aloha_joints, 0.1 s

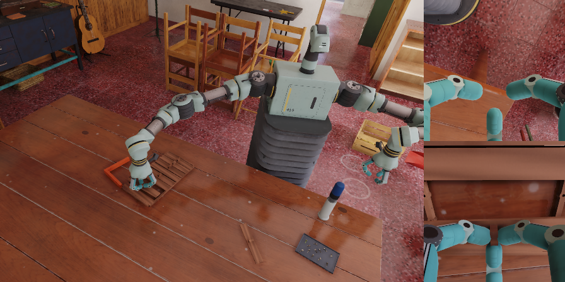R joints 66 66 -69 44 -127 99 97, 452 -675 33, 0 0 -100, 87 49 0, 8, tips 0 -13 133, 11 6 133, -9 5 132. L joints 76 71 -72 132 -131 122 139, 345 330 140, -3 2 -100, -50 87 3, 29, tips 0 23 133, 19 -12 133, -19 -11 133. Torso joints 309. Base. Camera 1251 -383 997, -77 -1 -64, -8 99 8
[1.330, 1.231, -1.265, 2.298, -2.290, 2.123, 2.420, 0.21, 0.000, 0.023, 0.133, 0.019, -0.012, 0.133, -0.019, -0.011, 0.133, 1.152, 1.144, -1.199, 0.766, -2.212, 1.723, 1.700, 0.05, 0.000, -0.013, 0.133, 0.011, 0.006, 0.133, -0.009, 0.005, 0.132, 0.309, 0.000, 0.000, 0.000]

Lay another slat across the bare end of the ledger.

[1.330, 1.231, -1.265, 2.298, -2.291, 2.124, 2.420, 0.20, 0.000, 0.023, 0.133, 0.020, -0.012, 0.133, -0.019, -0.011, 0.133, 1.113, 1.140, -1.174, 0.754, -2.182, 1.680, 1.723, 0.03, 0.000, -0.010, 0.131, 0.009, 0.003, 0.131, -0.009, 0.005, 0.132, 0.309, 0.000, 0.000, 0.000]
